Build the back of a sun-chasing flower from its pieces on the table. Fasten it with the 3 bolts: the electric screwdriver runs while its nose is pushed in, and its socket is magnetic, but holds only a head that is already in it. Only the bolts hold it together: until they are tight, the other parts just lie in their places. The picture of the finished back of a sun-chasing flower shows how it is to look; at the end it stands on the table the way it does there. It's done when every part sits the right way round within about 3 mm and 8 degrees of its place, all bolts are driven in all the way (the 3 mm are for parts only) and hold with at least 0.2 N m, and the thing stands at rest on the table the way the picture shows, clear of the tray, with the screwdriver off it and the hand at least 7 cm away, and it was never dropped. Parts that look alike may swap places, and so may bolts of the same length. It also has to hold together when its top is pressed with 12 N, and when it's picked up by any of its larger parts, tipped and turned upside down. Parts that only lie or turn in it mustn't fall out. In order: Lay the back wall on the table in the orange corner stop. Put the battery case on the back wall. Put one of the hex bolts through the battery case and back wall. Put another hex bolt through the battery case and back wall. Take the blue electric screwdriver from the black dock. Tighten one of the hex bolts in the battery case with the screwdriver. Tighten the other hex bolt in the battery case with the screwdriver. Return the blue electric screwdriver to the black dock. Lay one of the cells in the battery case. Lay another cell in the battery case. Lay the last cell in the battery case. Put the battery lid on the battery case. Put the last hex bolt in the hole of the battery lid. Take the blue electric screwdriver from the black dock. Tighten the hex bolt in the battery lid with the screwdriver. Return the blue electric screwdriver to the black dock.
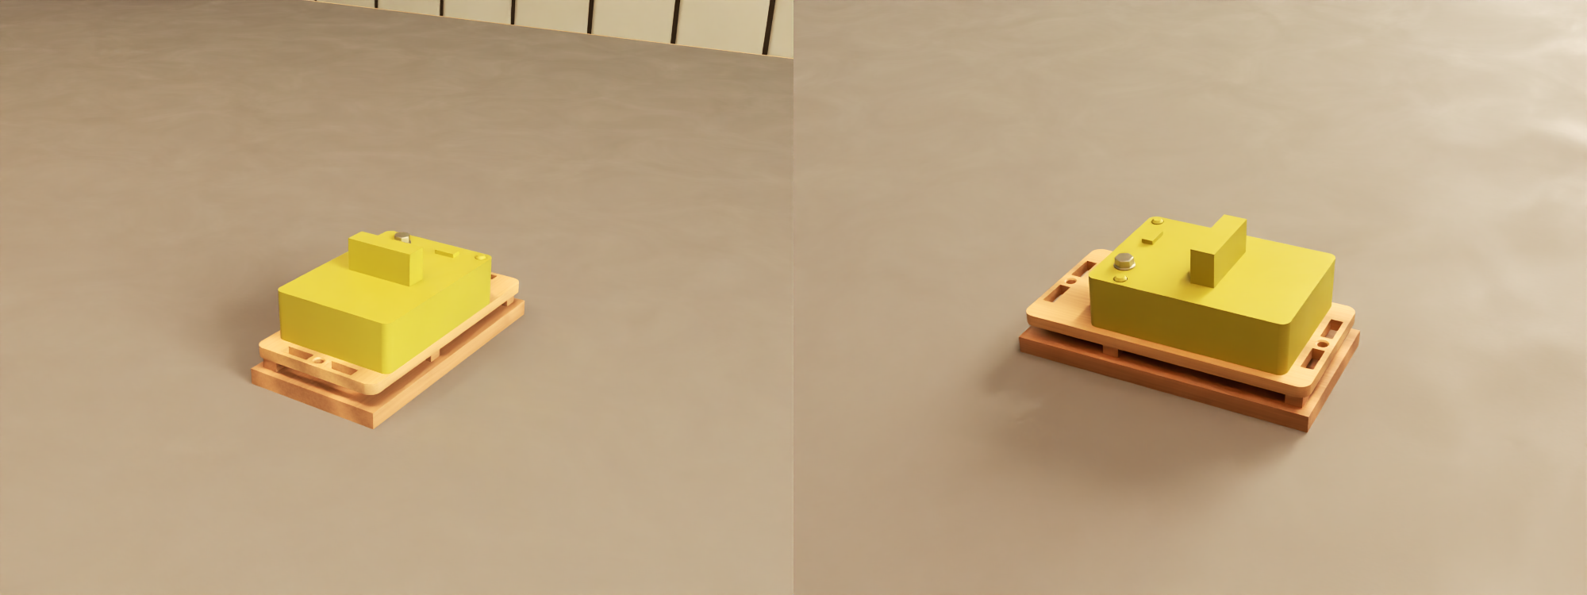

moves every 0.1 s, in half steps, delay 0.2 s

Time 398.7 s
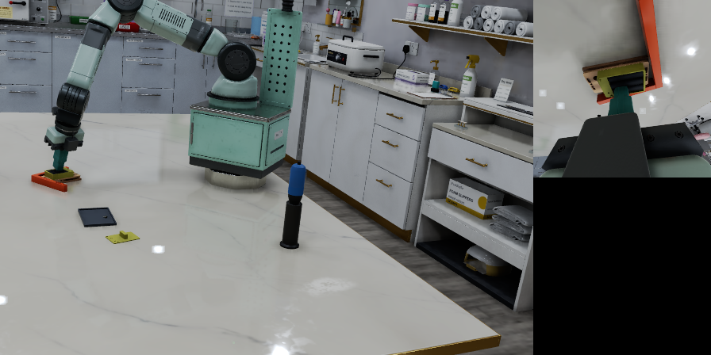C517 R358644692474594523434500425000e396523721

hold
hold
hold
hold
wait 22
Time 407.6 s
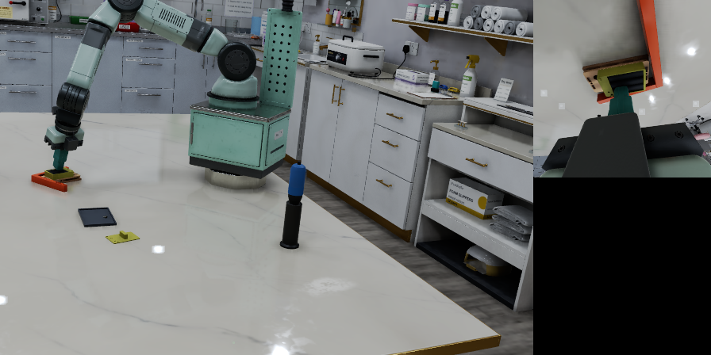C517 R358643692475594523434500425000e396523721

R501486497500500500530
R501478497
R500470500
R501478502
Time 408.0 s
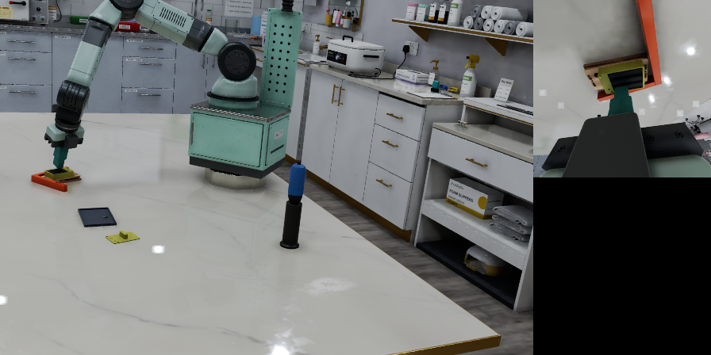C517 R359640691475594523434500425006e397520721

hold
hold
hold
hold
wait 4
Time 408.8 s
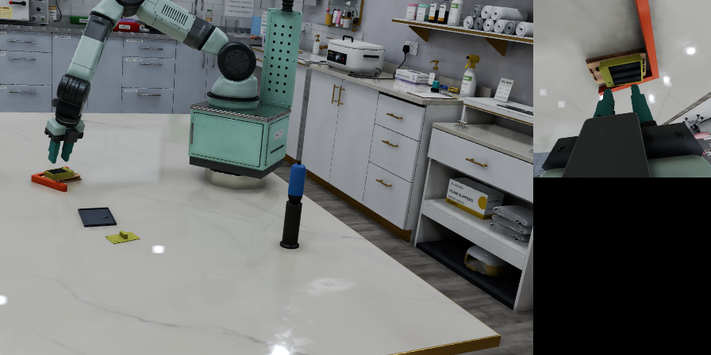C517 R359638692475594523434500425030e398518722

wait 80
R502498495
R508496488499500498500
R519494473497500497500
R531490455497502497500
R544488439496502495500e507496474
R553490429495504493500
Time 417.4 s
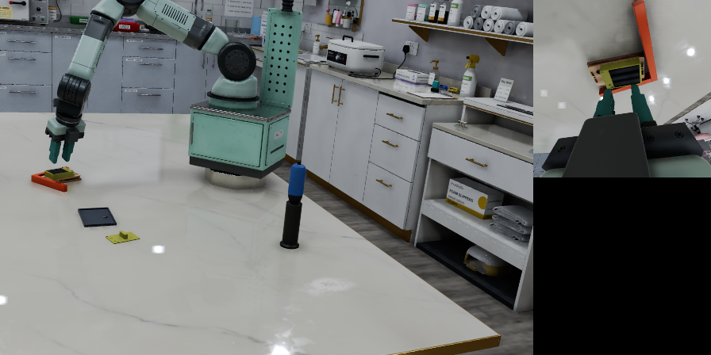C517 R361637688476595522433500425030e399517719

R558492420495504493500
R558492414495504493500
R557494412493504494500e507510458
R559498416493504494500
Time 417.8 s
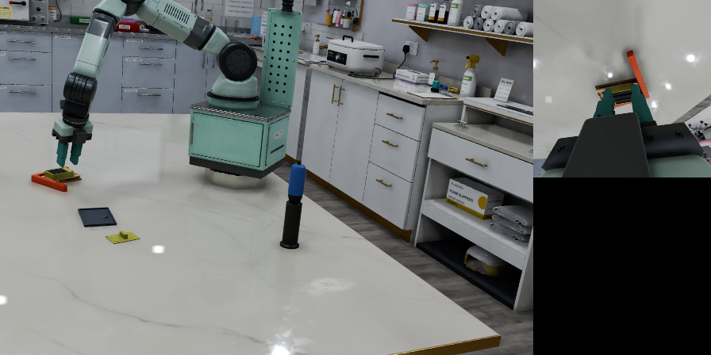C517 R373634672480596519431501427030e401517711

R559498416493504494500
R561498417493504494500
R561500417493504494500
R561506417493504494500e509524453
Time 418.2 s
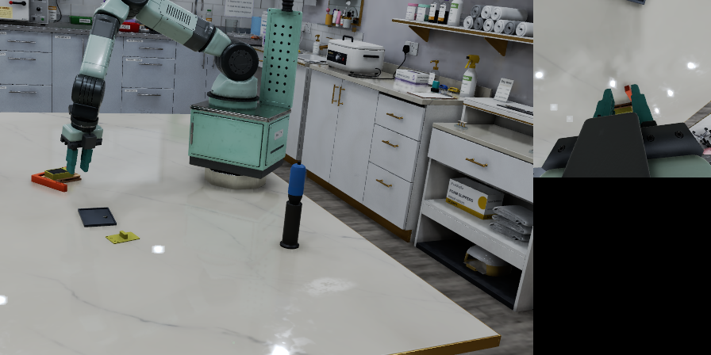C517 R385634654485598516429500429030e404519701

R559510416493504492500
R556514419493502494500
R559514418493502494500
R561514421493504494500
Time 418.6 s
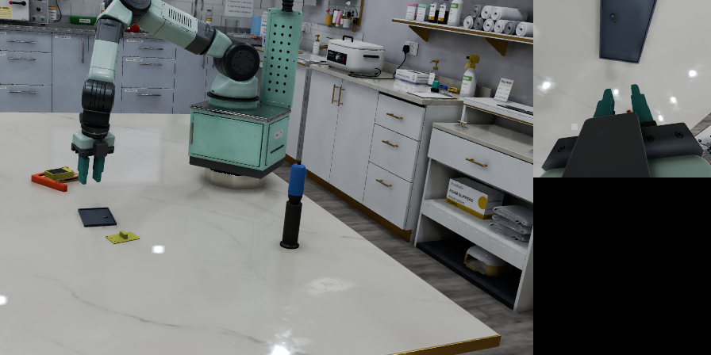C517 R398635636490599511427500431030e406525690

R561514421493504494500
R559514416493504494500e523538450
R556514415493504494500
R559516416493504494500
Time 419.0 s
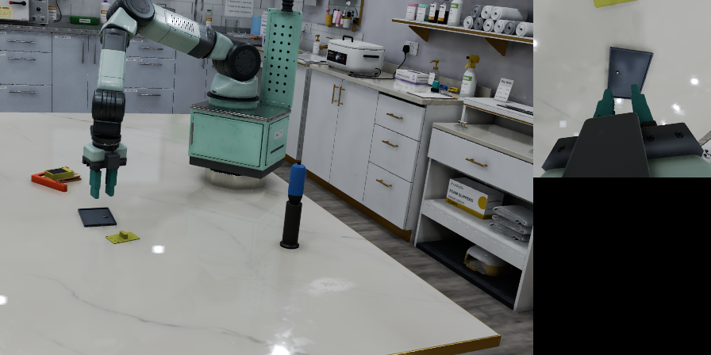C517 R411638619494600507426501433030e411531679

R555516424493504494500
R549518430494502496500
R536518446495502498500
R528514463495502498500
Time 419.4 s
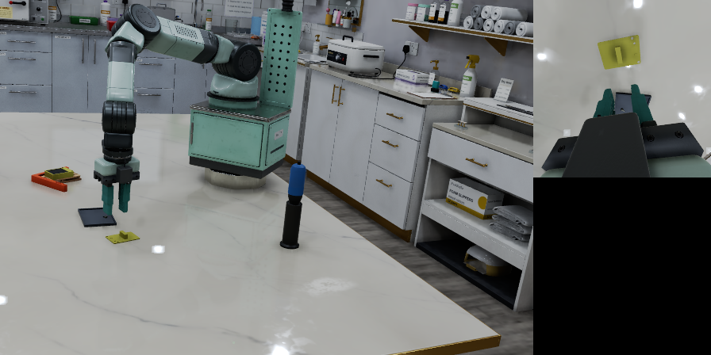C517 R423641602499600503424501435030e419540668

R513506479
hold
R501500497
hold
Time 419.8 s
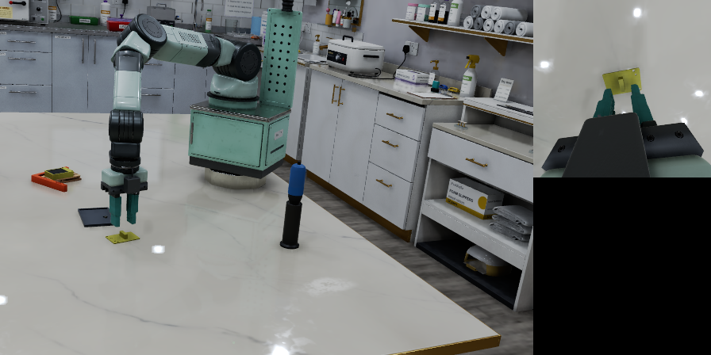C517 R428644595500600501423501436030e421543665

hold
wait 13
R500508500
R500518500
R500528500500498500500e497524499
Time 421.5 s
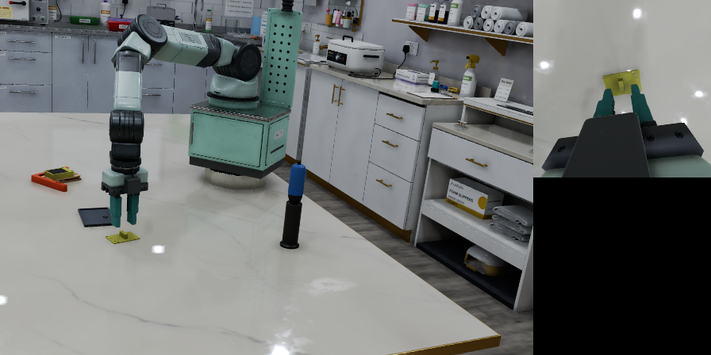C517 R428644595500600500423500436030e422543664

R500534500
R501530502
R501518502
R500508500
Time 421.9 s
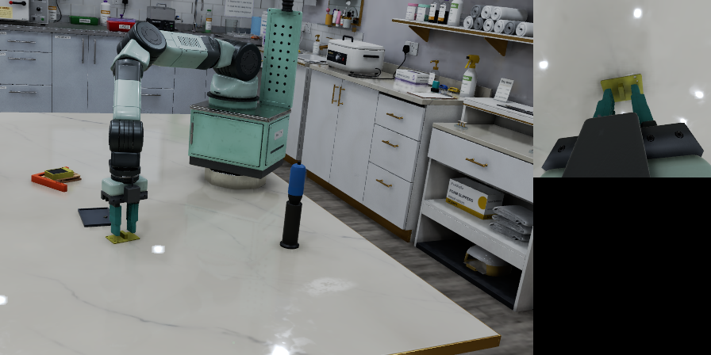C517 R428651595500600501424501435030e422548664

hold
hold
R500498500500500500470
hold
R500500500
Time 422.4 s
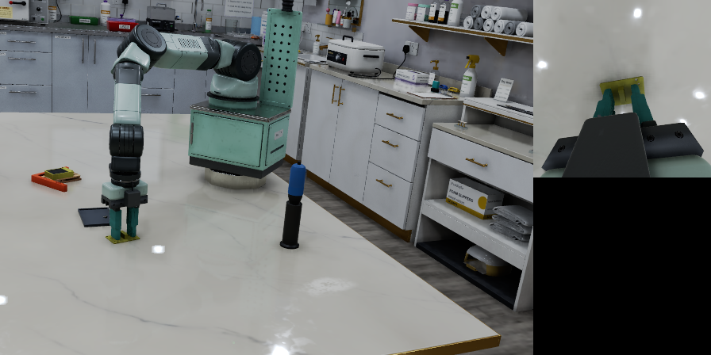C517 R428652595500600500424500435030e422549663

hold
hold
hold
hold
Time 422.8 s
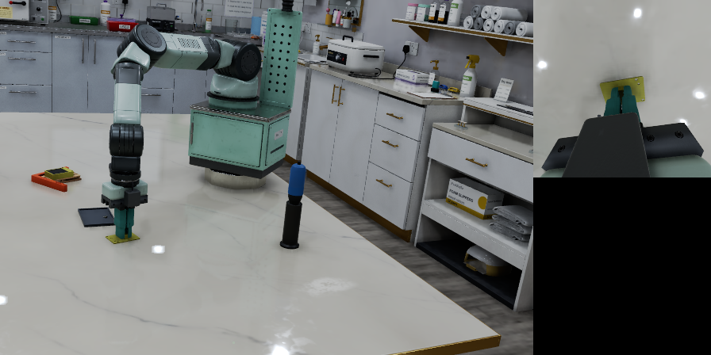C517 R428652595500600500424500435006e422549663

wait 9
R500498500
R500494500
R497488503500502500500
R488480513500510500500
R477472524500522500500
R467468541500536500500
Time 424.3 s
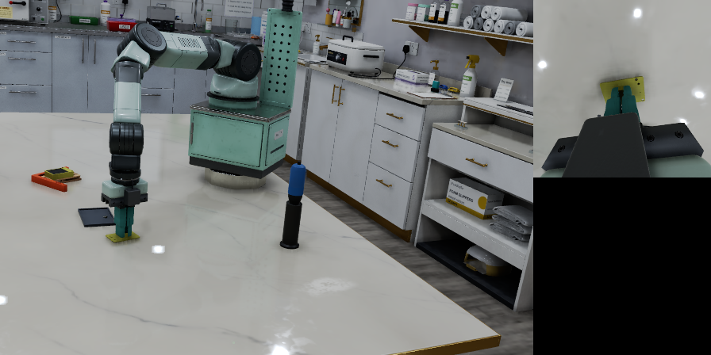C517 R428650595500600500423500436006e421548664

R461472557500548500500
R454474568499558498500e466450550
R450478572501564497500
R445482576502568499500
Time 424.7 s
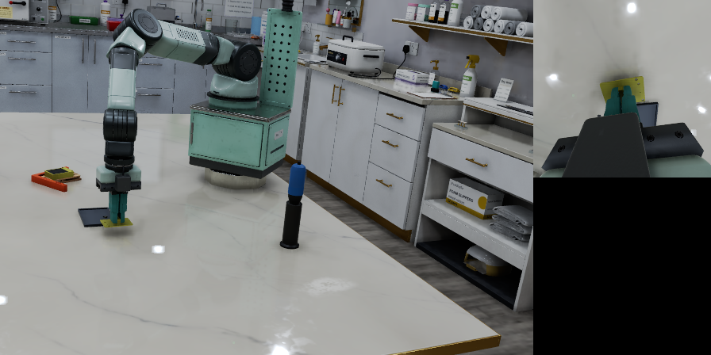C517 R420644605500600500408500461006e415536673

R448484573502566499500
R446484574500566500500e480460551
R445484572500564500500
R443484573500564500500
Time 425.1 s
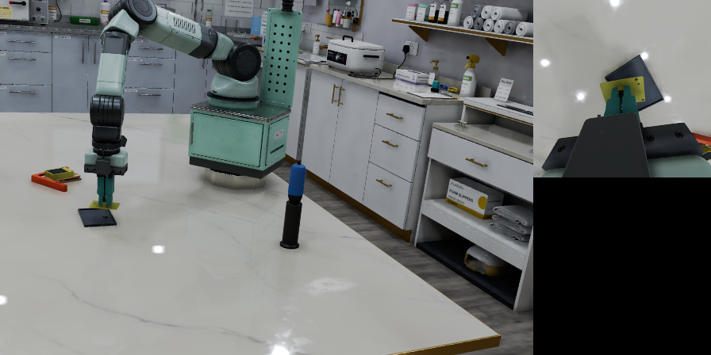C517 R409640621501600500401501510006e410526684

R441486573502566499500
R442488575502566499500
R443488577500564500500e488474550
R443492577500564500500
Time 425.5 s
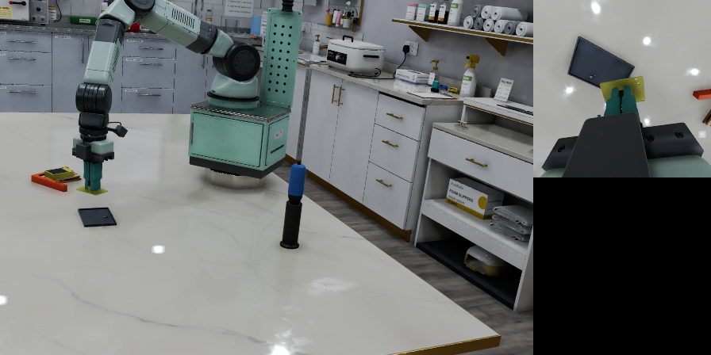C517 R398637635501600500414501551006e408520691

R442496575500566500500
R441496573500566500500
R439494572500568500500
R443496573500566500500
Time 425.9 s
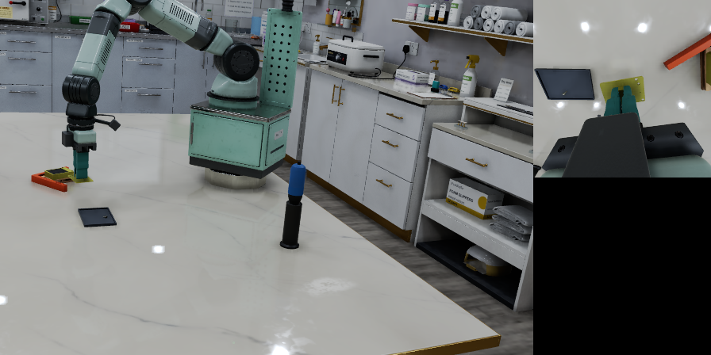C517 R384635653501600500453501588006e405514703

R446498574500564500500e491496541
R446500580500566500500
R448502579500566500500
R447504576501566502500
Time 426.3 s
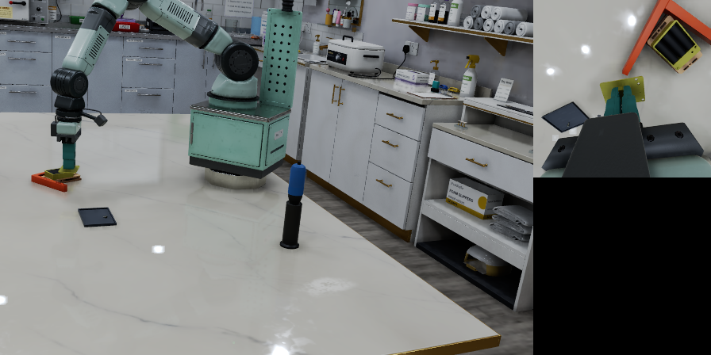C517 R373634667501600499494501600006e404513709

R445506576503566501500
R452510567500558500500
R461512557500550500500e486516529
R473510539500534500500
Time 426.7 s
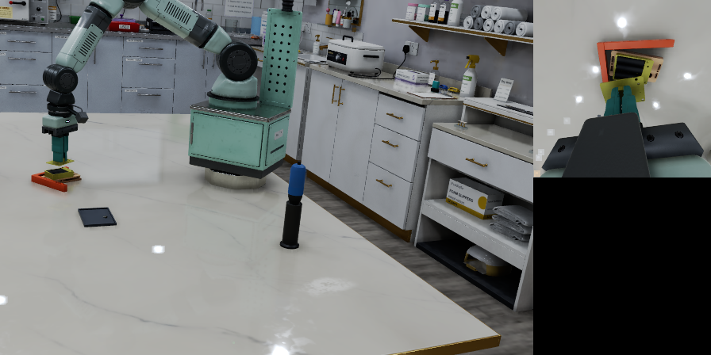C517 R360635685500600500547500588006e401514717

R484508524500520500500
R493504509500510500500
hold
R500500500
